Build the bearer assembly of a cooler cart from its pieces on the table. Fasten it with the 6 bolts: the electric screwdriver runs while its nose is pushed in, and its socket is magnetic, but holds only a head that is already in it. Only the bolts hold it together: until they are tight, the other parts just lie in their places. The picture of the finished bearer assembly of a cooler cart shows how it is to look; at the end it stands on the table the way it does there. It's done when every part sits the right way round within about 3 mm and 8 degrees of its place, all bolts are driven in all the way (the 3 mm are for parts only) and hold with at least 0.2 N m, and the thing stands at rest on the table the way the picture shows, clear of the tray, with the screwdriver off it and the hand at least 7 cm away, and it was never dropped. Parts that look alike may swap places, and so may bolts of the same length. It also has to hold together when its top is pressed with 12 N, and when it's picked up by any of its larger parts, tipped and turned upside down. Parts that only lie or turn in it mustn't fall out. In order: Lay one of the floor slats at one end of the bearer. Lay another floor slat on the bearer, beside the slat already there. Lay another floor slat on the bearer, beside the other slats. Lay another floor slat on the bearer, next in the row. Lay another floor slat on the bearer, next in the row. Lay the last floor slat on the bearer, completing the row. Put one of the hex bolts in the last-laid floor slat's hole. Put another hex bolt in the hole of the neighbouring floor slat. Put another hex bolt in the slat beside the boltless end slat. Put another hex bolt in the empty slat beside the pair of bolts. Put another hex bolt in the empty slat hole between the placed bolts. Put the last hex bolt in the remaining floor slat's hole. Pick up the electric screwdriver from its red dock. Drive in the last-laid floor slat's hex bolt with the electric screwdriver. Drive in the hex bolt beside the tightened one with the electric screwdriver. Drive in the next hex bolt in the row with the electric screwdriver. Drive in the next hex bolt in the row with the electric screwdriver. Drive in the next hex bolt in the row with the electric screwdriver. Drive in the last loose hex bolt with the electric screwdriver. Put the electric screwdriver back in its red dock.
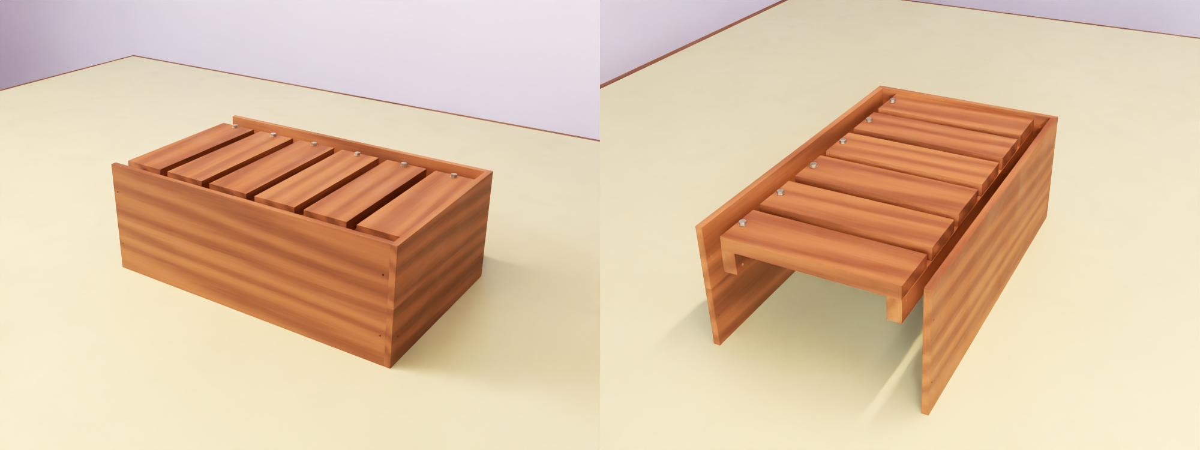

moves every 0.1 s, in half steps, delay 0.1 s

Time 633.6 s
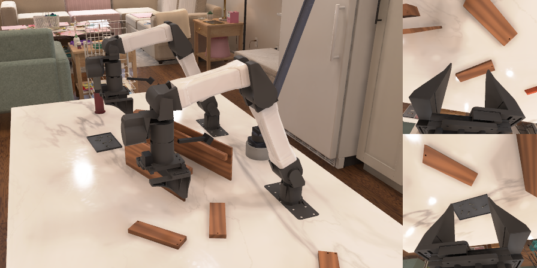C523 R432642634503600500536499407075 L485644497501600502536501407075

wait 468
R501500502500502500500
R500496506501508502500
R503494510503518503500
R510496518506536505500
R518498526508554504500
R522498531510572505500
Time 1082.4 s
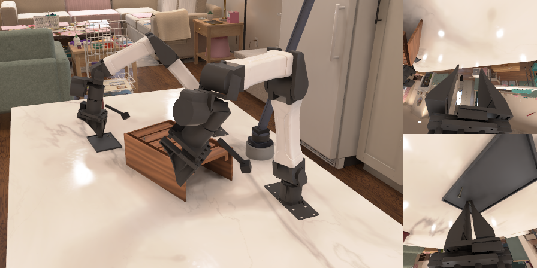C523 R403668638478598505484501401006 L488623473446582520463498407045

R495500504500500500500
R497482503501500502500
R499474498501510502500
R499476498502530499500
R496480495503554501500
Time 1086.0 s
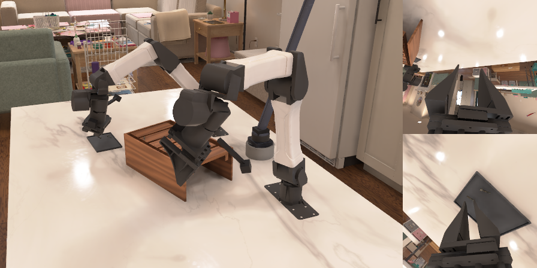C523 R402663637475592529596527496016 L488623473446582520463498407045

R499488498528414481500
R497488499528416481500
R497486497526424484500
R499488496522440489500
R499488496513460494500
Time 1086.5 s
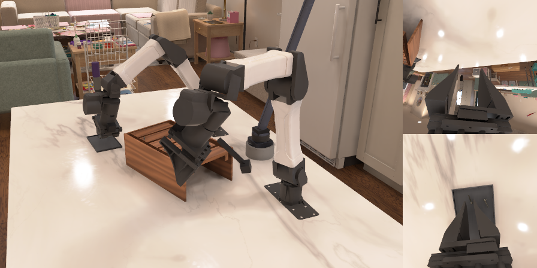C523 R402663637471590532580505560016 L488623473446582520463498407045

hold
hold
R497488499501496504500
hold
hold
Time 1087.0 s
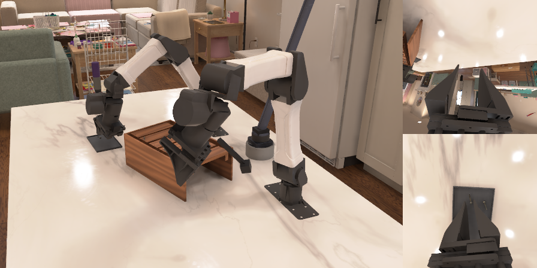C523 R402663637471590532575501566016 L488623473446582520463498407045

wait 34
R497492497
R496506493499500498500
R496518493499500496500
R496524493499500496500
R498526492501498496500
R500526492500498494500
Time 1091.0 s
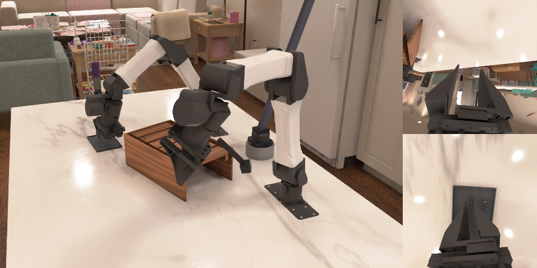C523 R402666636472591532575500566016 L488623473446582520463498407045

R500526494500500494500
R505524494498500494500
R505522494498500494490
hold
R505522496
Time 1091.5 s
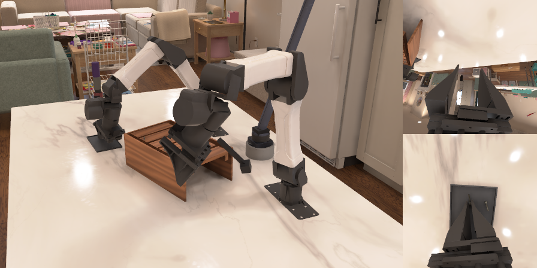C523 R402668636474591532575498566006 L488623473446582520463498407045

hold
hold
R503520495498500494497
R501516496499500496500
R500514494499498496504
R499514496499500498500
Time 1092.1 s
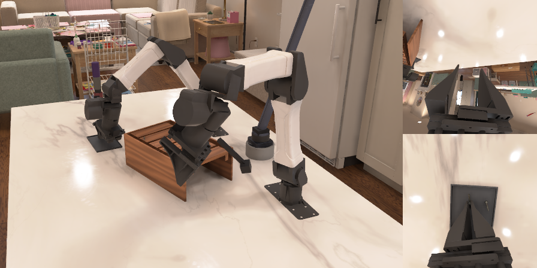C523 R402668636474591532575498566006 L488623473446582520463498407045

R500514494
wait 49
R499510496
R497496497498500501500
R498478494
R499462484493502504500
R500448473486504509500
R506436450474508512500
R513428427464512513500
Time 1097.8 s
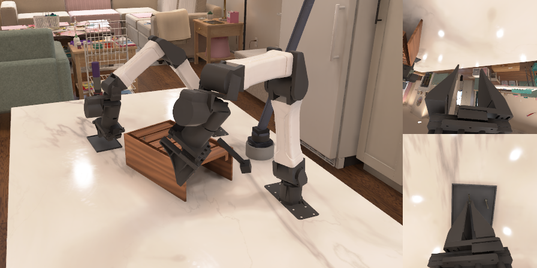C523 R403664634474592529576501565006 L488623473446582520463498407045

R523428405452516513500
R534432393447518510500
R543434388443520505500
R546432385444518501500
R552428390445516498500
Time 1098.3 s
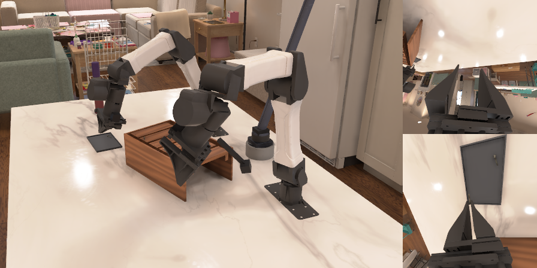C523 R410651611471596496584528547006 L488623473446582520463498407045

R559424392446514496500
R569416393445512490500
R577408390441510487500
R580406400445508485500
R583414409452506481500
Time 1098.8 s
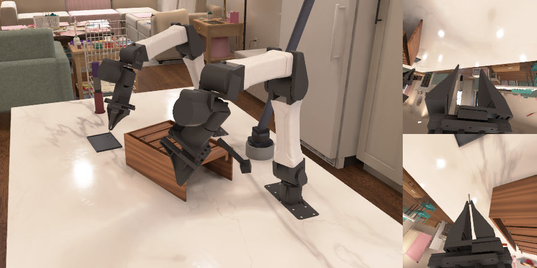C523 R427637586478589460591533524006 L488623473446582520463498407045

R588436418457504478500
R595458427461502474500
R600476431461500470500
R602490437465498467500
R595500448470496470500
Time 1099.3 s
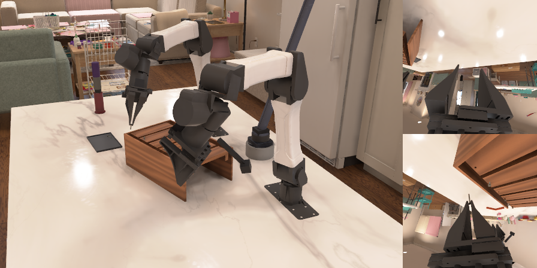C523 R449628568496575434598517513006 L488623473446582520463498407045

R581506463476496476500
R557510476482496483500
R538510486488496489500
R521512494494498495500
R511512496
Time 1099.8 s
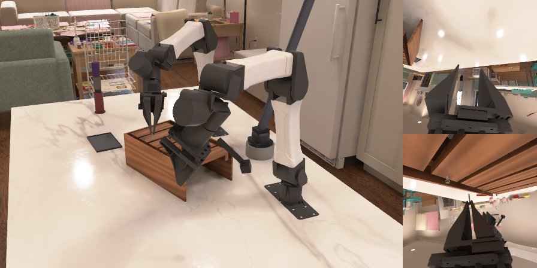C523 R462633561509565425599502514006 L488623473446582520463498407045

R506508498
R504502499498500501500
R504498499
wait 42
R502500499
R499508498500498500500
R499514498502496499500
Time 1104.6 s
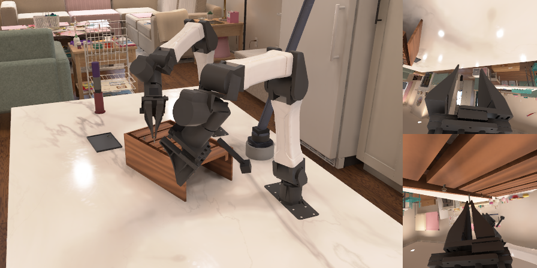C523 R462635561509565425599502514006 L488623473446582520463498407045

R501518497504496499500
R503522497
R500524500506500498500
R501524502506500498500
R501526504507500496500
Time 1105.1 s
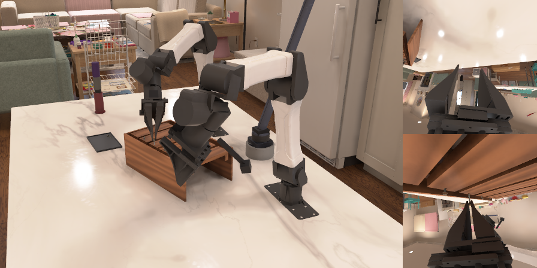C523 R463637561510566426599502515006 L488623473446582520463498407045

R502528506507500496500
hold
hold
hold
hold
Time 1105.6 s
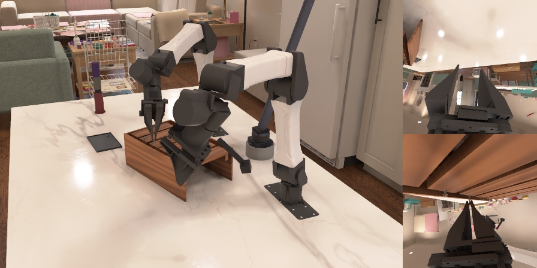C523 R463637561510566426599502515006 L488623473446582520463498407045

hold
hold
hold
hold
hold
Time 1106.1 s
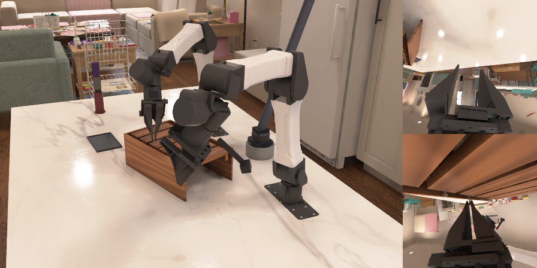C523 R463637561510566426599502515006 L488623473446582520463498407045

hold
hold
hold
hold
hold
